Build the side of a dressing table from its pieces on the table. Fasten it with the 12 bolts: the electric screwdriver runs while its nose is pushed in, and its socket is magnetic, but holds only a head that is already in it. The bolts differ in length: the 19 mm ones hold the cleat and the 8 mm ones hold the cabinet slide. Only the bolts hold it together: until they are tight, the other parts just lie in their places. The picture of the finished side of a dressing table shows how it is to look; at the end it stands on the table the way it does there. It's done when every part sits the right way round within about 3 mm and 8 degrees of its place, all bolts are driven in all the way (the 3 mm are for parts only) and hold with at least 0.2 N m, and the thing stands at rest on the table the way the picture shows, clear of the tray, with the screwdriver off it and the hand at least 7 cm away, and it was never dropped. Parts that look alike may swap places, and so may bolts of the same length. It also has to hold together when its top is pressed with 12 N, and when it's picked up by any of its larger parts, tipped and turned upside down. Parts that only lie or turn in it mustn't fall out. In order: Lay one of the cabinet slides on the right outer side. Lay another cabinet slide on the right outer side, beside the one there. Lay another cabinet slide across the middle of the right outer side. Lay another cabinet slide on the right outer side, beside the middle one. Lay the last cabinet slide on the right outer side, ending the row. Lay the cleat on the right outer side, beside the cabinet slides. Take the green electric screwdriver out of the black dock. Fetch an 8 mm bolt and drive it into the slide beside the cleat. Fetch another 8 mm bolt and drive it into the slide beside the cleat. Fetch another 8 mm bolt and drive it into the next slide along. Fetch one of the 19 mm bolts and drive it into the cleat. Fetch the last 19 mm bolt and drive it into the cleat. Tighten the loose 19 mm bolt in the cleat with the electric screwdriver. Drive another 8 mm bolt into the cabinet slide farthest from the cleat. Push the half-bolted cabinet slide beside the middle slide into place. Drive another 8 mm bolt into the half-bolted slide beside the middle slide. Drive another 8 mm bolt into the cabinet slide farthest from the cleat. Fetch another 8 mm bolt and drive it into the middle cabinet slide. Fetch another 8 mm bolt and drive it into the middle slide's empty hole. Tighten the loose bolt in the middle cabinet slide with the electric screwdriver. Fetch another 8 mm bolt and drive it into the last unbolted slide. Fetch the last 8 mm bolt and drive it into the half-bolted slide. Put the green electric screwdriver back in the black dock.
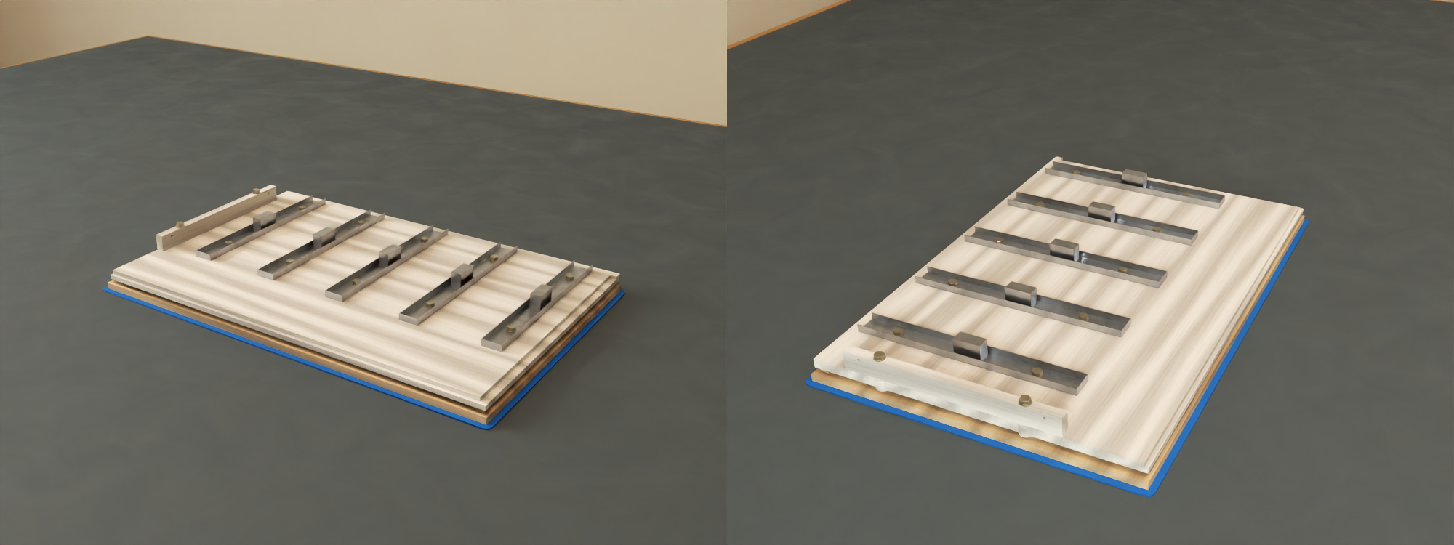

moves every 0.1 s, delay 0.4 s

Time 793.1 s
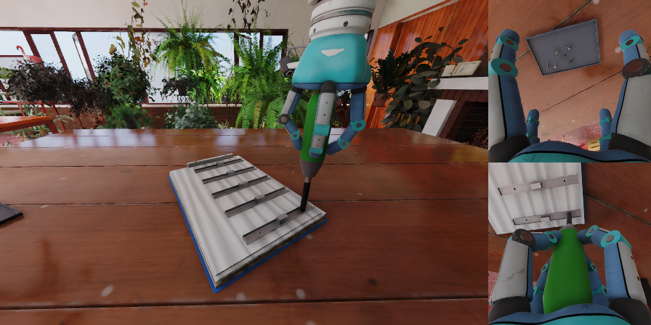C525 R523520306500600501594500466026t500480622i520500622m500519622r479500622e594459321 L376519301500600500598500521126t500573623i573500623m500427623r428500623e371456229 E476525

Ri460495466m502462470r539495468 L548500511504505494500i495500500m500504500r505500500
Ri460495465m502462470r539495467 L551500511504505494500t500497500i496500500m500504500r504500500
Ri460495466m502462470r539495468 L552500512505506494500t500498500i496500500m500504500r504500500
Ri460495466m502462470r539495468 L551500512505506494500t500497500i496500500m500504500r504500500e512501516
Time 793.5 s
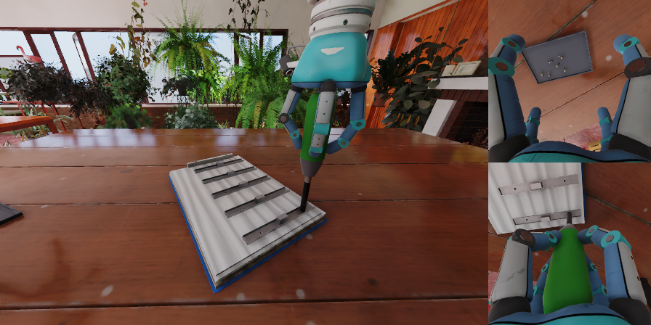C525 R523519306500600501594500466026t500480622i520500622m500519622r479500622e594459321 L384520303503600502598496518121t500567623i567500623m500433623r434500623e372457231 E476525

Ri460495466m502462470r539495468e500498500 L552501511505505494500t500497500i496500500m500504500r504500500
Ri460495466m502462470r539495468 L552500512505505494500t500497500i496500500m500504500r505500500
R500500499i460496465m502462470r539495468 L551501512505506494500t500497500i496500500m500504500r505500500
Ri460495466m502462470r539495468 L550503511505506495500t500497500i495500500m500504500r505500500
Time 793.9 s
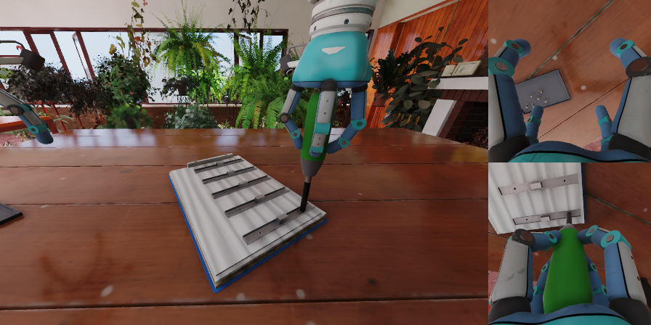C525 R524519306500600501594500466026t500480622i520500622m500519622r479500622e594459321 L406520309512599508599487509111t500563623i561500623m500438624r439500623e375458237 E476525

Ri460495466m502462470r539495467 L551500512506505495500t500497500i495500500m500504500r505500500
Ri460495466m502462470r539495468 L551500512506505495500t500496500i495500500m500504500r505500500
Ri460495466m502462470r539495468 L551500512506505494500t500496500i495500500m500504500r505500500
Ri460495466m502462470r539495468 L551500512506505494500t500496500i495500500m500504500r505500500
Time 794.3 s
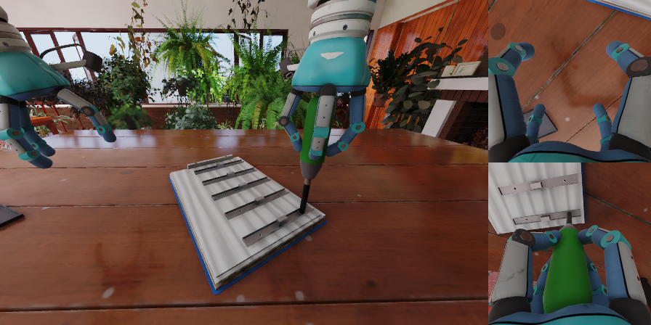C525 R523520306500600501594500466026t500480622i520500622m500519622r479500622e594459321 L429523315522597514598478499103t500559623i557500623m500443624r445500623e382460246 E476525

Ri460495466m502462470r539495468 L551500512506505495500t500496500i495500500m500504500r505500500
Ri460495466m502462470r539495468 L551501512506505495500t500496500i495500500m500504500r505500500
Ri460495466m502462470r539495468 L551501513507505495500t500496500i495500500m500504500r505500500
Ri460495466m502462470r539495468 L550503513507505495500t500496500i495500500m500505500r505500500
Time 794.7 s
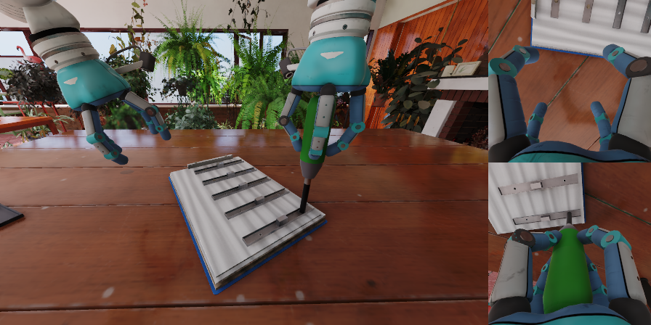C525 R523520306500600501594500466026t500480622i520500622m500519622r479500622e594459321 L452524321531593520595471489094t500554623i551500623m500447623r450500623e391463255 E476525

Ri460495466m502462470r539495468 L544506512505504496500t500497500i495500500r505500500
Ri460495466m502462470r539495468 L535511511504503497500t500496500i495500500m500505500r505500500
Ri460495466m502462470r539495468 L528515511t500495500i495500500m500505500r505500500
Ri460495466m502462470r539495468 L524518510t500495500i495500500m500505500r505500500
